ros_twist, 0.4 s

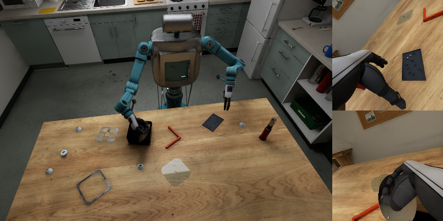R 659 -270 943, 15 84 -53, 98 -18 -1, 3, tips 17 35 107, 18 59 107, 6 45 63. L 480 290 902, 0 0 -100, -97 26 0, 96, tips 15 12 123, 21 -106 124, 4 -106 125. Base. Camera 1377 -231 1902, -66 7 -75, 13 99 -3

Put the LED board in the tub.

right_twist: {linear: {x: -0.097, y: -0.059, z: 0.001}, angular: {x: 0.04, y: 0.20, z: 0.06}}
right_gripper: {position: 0.000}
right_thumb: {thumb_x: 0.000, thumb_y: 0.000, thumb_z: 0.000}
right_index: {index_x: 0.000, index_y: 0.000, index_z: 0.000}
right_middle: {middle_x: 0.000, middle_y: 0.000, middle_z: 0.000}
left_twist: {linear: {x: 0.000, y: 0.000, z: 0.000}, angular: {x: 0.00, y: 0.00, z: 0.00}}
left_gripper: {position: 0.096}
left_thumb: {thumb_x: 0.000, thumb_y: 0.000, thumb_z: 0.000}
left_index: {index_x: 0.000, index_y: 0.000, index_z: 0.000}
left_middle: {middle_x: 0.000, middle_y: 0.000, middle_z: 0.000}
cmd_vel: {linear: {x: 0.000, y: 0.000}, angular: {z: 0.000}}
